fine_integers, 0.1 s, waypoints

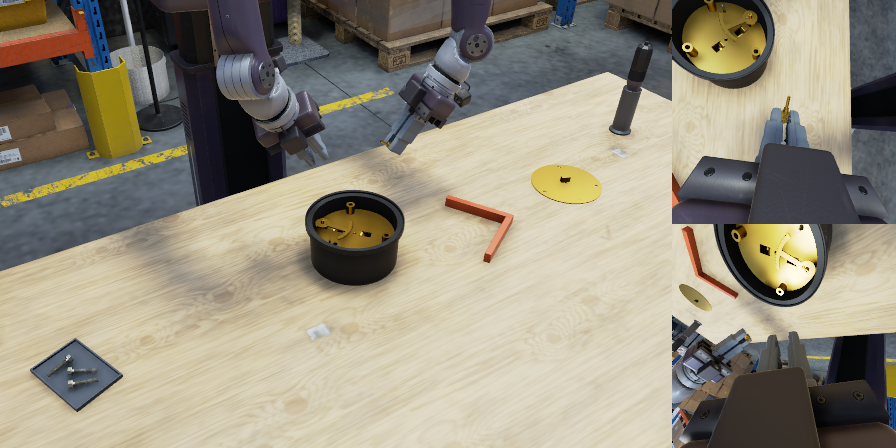R 418 -93 950, -15 56 -82, -42 -78 -46, 14. L 393 91 897, -13 -57 -81, -99 14 6, 9. Base. Camera 1209 -545 1517, -67 42 -62, 53 85 0
41766,-9283,94987,-25191,4982,3600,1356,39333,9063,89681,17178,-19417,4808,915,0,0,0

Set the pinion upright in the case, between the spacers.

41800,-6232,95884,-24553,2576,2074,1356,40277,4538,91528,17455,-18375,6308,0,39,56,6
